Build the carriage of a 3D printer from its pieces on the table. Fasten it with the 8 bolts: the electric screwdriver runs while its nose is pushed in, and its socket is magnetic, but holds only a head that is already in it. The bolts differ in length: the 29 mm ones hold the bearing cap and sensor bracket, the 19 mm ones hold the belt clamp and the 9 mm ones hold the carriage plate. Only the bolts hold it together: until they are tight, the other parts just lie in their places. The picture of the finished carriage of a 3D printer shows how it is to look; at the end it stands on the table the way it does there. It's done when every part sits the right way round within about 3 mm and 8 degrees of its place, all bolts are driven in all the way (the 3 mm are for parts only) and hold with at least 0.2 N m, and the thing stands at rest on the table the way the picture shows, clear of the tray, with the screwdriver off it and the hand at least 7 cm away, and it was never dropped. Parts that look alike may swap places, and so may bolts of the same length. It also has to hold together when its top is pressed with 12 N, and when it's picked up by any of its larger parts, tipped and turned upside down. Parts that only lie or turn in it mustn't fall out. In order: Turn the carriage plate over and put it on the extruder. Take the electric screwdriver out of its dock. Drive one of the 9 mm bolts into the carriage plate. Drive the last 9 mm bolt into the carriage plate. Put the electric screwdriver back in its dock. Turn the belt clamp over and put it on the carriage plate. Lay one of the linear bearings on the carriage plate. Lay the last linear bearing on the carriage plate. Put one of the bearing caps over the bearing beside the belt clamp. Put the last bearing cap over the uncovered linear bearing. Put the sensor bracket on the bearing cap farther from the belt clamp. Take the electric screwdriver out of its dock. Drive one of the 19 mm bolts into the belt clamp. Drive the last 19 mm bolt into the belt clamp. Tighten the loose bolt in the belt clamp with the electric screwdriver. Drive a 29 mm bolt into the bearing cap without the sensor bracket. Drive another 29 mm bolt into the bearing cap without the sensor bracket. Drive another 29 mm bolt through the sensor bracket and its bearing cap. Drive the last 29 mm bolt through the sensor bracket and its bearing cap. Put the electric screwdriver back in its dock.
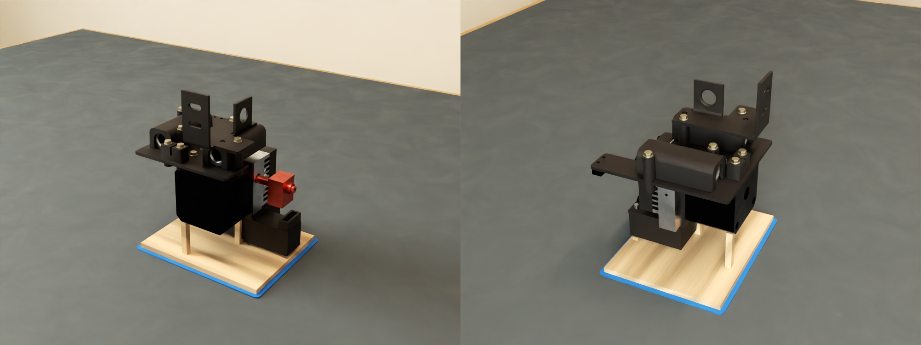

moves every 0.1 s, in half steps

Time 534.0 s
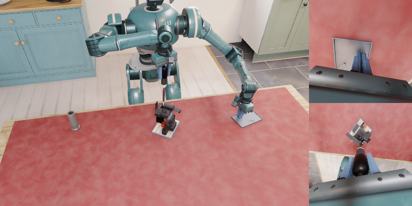C542 R511680491502600501414503449034e439637494 L619754497502600496467504594003e620701573

hold
hold
L500500500500500500509
hold
hold
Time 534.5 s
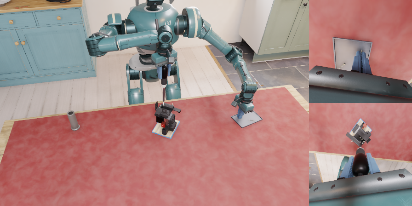C542 R511680491502600501414503449034e439637494 L619754497502600496467504594002e620701573

hold
hold
hold
hold
hold
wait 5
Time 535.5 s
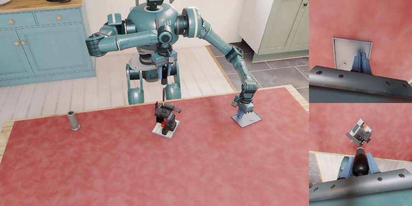C542 R511680491502600501414503449034e439637494 L619754497502600496467504594003e620701573

hold
hold
hold
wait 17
R500500500
R502504501
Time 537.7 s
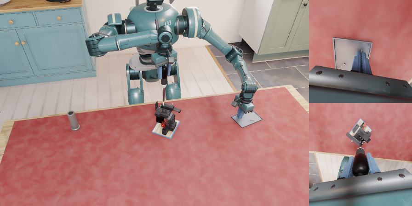C542 R511680491503600501414503449034e439637494 L619754497502600496467504594003e620701573

R502506501
R500504500
R500498500
hold
hold
